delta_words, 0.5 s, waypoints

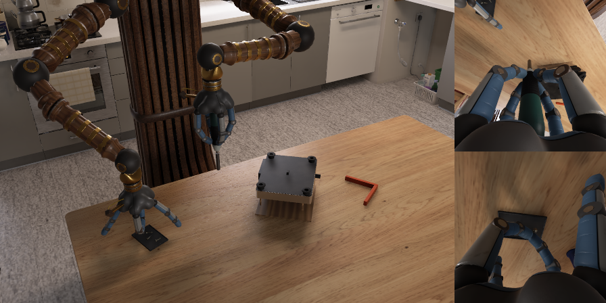R -339 1034 1219, 3 100 1, -10 -1 99, 0, tips 0 -7 162, 131 0 170, 0 8 163, -127 0 172. L -67 741 1330, 1 100 -2, -39 3 92, 26, tips 0 22 178, 23 0 178, 0 -23 179, -22 -1 178. Base. Camera 1832, -2 51 86, 100 4 0

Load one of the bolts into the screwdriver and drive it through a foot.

R right 15 up 14 away 1 tipaway 8 cw 16 tipright 7t500515486i492500504m499477478r510500505 L left 62 up 7 near 37 tipnear 5 cw 7 tipright 2 close 15t501479487i466496477m499536475r535499475 B500500500
